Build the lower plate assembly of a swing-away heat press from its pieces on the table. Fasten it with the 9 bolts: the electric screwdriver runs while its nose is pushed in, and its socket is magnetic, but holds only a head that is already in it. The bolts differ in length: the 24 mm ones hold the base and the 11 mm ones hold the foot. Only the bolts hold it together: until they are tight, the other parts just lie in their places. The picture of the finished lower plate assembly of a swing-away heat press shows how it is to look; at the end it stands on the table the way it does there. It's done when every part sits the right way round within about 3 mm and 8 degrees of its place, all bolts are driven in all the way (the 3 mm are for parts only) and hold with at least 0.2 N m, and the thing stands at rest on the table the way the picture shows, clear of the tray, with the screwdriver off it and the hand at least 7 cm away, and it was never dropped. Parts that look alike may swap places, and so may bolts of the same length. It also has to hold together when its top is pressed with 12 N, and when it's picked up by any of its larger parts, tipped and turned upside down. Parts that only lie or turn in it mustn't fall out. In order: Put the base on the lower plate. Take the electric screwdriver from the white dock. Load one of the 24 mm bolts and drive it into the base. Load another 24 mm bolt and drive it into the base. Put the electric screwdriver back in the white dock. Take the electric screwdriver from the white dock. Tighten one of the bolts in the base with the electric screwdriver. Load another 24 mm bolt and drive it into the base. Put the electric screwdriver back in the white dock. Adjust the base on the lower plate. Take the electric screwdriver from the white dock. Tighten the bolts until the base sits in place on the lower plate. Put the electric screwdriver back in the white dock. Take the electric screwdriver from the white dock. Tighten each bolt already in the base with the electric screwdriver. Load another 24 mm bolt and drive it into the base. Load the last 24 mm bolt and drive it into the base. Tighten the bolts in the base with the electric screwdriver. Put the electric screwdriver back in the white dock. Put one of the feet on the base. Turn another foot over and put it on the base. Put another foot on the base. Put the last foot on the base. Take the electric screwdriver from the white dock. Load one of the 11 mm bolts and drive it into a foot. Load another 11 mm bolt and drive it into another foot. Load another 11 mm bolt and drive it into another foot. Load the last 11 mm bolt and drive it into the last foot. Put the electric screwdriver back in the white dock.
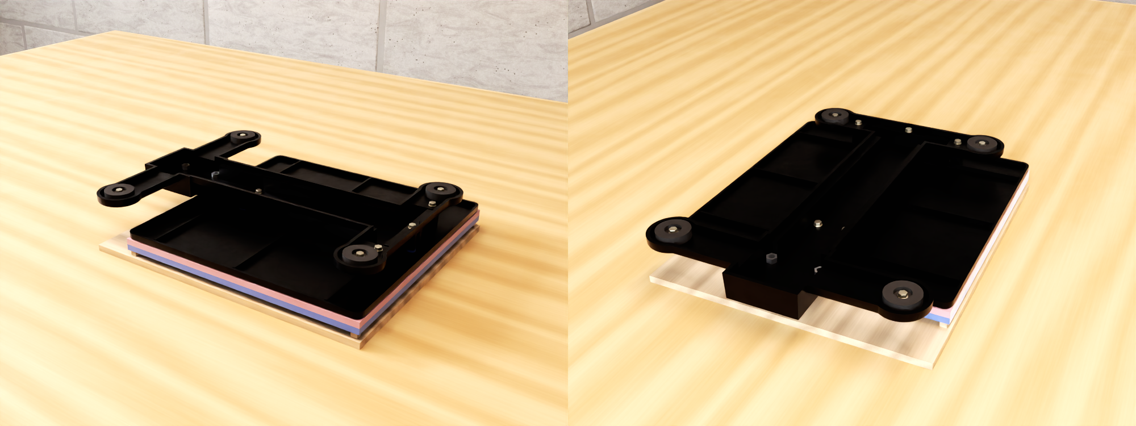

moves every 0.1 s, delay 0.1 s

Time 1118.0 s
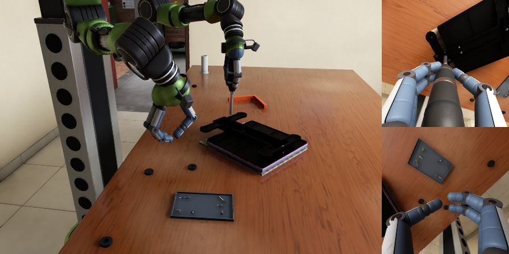C525 R485584416497600496417495444009t500486630i512513631m488513631e425526480 L532579507500600501516501401020t500520645i512484646m488482646e462526579

hold
hold
hold
hold
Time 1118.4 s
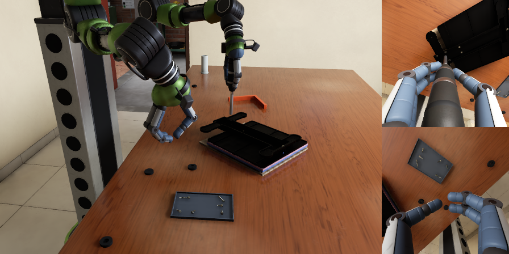C525 R485584416497600496417495444009t500486630i512513631m488513631e425526480 L532579507500600501516501401020t500520645i512484646m488482646e462526579

hold
hold
Lm500526487
hold
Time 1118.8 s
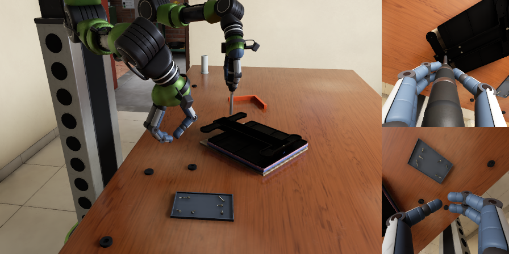C525 R485584416497600496417495444009t500486630i512513631m488513631e425526480 L532579507500600501516501401020t500520645i512484646m488482646e462526579

hold
hold
hold
hold
